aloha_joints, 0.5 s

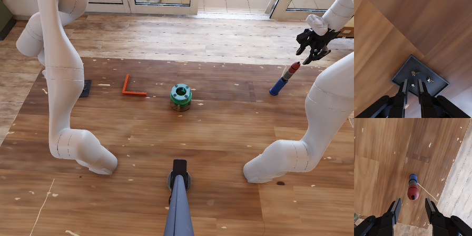R joints -1 26 32 84 -14 74 -41, 501 -502 267, 0 0 -100, 97 26 0, 50. L joints 0 52 56 108 -61 57 -47, 448 558 40, 7 -7 -99, 72 69 0, 19. Camera -97 3 806, 45 2 -89, 5 -100 0
[0.008, 0.906, 0.982, 1.885, -1.066, 0.990, -0.822, 0.22, -0.012, 0.456, 0.558, 1.460, -0.246, 1.296, -0.714, 0.59]

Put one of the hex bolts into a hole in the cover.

[0.011, 0.928, 0.983, 1.891, -1.096, 0.985, -0.802, 0.22, -0.013, 0.456, 0.558, 1.460, -0.247, 1.297, -0.714, 0.59]
